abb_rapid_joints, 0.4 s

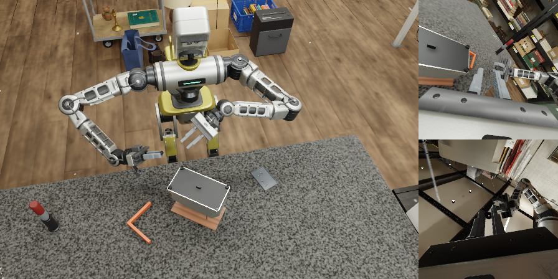R joints 33 80 -70 116 32 56 -4, 369 -183 247, 35 87 36, -70 50 -51, 15. L joints 79 36 -75 132 -126 47 68, 371 -72 299, 36 -83 -44, -71 -54 45, 23. Torso joints 379. Base. Camera 1125 -171 1316, -59 15 -79, 21 98 3
T_ROB_R: MoveAbsJ [32.8,79.8,-70.1,115.7,32.4,55.7,-4.0], vmax, fine, tool0;
T_ROB_R: g_MoveTo 15.2;
T_ROB_L: MoveAbsJ [79.0,36.1,-75.0,131.6,-125.9,46.6,68.2], vmax, fine, tool0;
T_ROB_L: g_MoveTo 23.4;
Set_torso [379.0];
Set_base [0.0,0.0,0.0];

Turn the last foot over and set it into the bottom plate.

T_ROB_R: MoveAbsJ [32.9,78.9,-69.4,117.9,33.7,52.5,-5.3], vmax, fine, tool0;
T_ROB_R: g_MoveTo 10.3;
T_ROB_L: MoveAbsJ [72.2,25.0,-75.1,127.1,-139.5,47.5,74.4], vmax, fine, tool0;
